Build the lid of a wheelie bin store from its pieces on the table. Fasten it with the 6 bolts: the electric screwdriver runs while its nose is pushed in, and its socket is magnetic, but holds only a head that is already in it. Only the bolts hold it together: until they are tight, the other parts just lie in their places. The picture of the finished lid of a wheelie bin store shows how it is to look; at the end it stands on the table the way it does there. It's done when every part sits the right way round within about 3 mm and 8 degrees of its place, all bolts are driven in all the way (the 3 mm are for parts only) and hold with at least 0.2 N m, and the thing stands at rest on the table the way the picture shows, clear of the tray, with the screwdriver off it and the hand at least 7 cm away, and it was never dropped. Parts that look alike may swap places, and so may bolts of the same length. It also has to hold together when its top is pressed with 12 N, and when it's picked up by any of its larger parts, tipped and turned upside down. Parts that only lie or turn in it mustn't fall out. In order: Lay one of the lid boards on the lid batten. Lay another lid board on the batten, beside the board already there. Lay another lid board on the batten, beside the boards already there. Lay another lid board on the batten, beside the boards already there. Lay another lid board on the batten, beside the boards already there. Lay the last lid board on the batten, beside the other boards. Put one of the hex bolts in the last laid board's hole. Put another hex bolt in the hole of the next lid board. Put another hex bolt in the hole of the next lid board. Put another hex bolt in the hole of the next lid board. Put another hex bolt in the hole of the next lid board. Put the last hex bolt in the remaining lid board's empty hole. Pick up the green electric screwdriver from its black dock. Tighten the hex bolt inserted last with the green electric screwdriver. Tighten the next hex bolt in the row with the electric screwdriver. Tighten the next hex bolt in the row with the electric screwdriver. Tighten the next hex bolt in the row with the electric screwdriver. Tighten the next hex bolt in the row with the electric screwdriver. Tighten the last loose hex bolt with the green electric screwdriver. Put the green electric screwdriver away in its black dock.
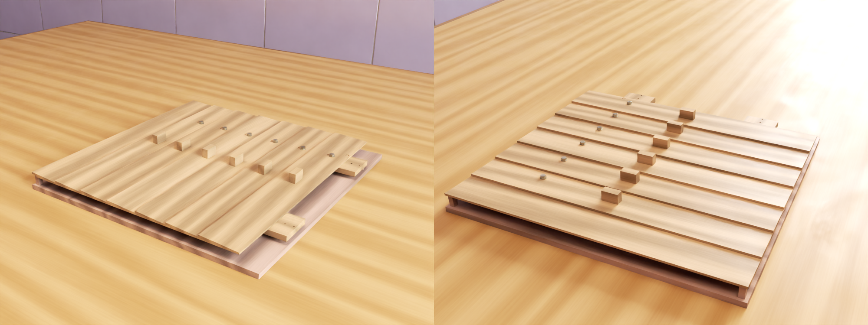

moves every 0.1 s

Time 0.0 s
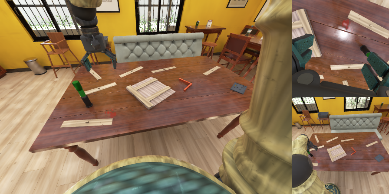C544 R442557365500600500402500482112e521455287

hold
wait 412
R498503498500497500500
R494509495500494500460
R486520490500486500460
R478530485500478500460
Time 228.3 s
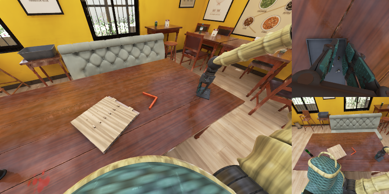C544 R608627399493599493432500574020e627495310

R499501500499499501494
R498502501498498502500
R499504502498498502500
R499504501
R499503500
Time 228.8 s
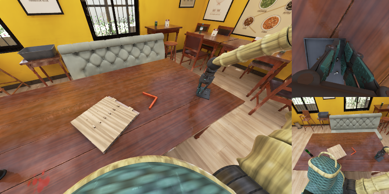C544 R608628400490599490431501572014e628498311

R500501500
hold
hold
R500500499500498500496
R501500498500494500500
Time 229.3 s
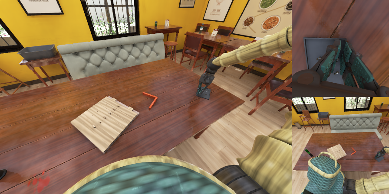C544 R608629400491599490429501570010e628498311

R502499497500492500500
R502499497500491500500e507505496
R501499498500493500500
hold
hold
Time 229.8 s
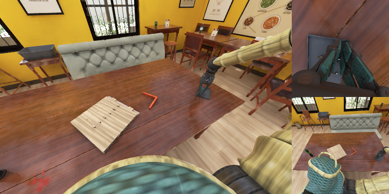C544 R609628399492599489422500562010e631500310

hold
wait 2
R499500500
R499501500
R499502500
hold
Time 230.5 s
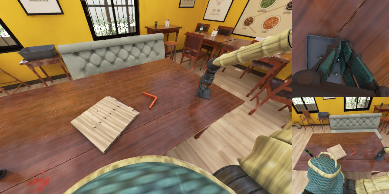C544 R609629399492599489422500562010e631500311

R500501499
R500502499
R499502500
R500499500
hold
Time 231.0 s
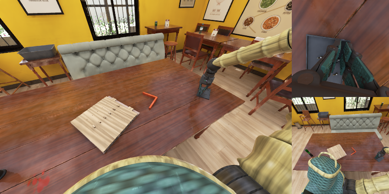C544 R609629399492599489422500562010e630500311

R499500500
hold
hold
hold
R500500499500500500495
R500500499500500500495
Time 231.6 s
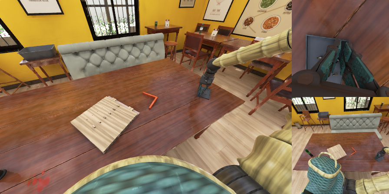C544 R609630399492599489422500562010e630500311

R499500499500500500495
R499500500
hold
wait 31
R500498500
R500492500
